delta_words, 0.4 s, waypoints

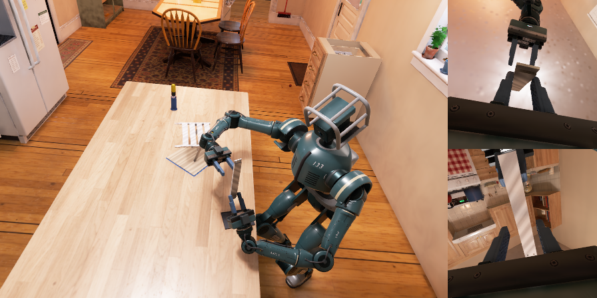R 95 859 884, 47 1 -88, 88 1 47, 46. L 130 942 817, -34 -70 63, -88 1 -47, 30. Base. Camera 1180, 6 64 76, 100 -9 0

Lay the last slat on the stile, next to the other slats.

R right 6 up 1 near 12 tipaway 0 L right 0 tipnear 1 close 10 B500500500
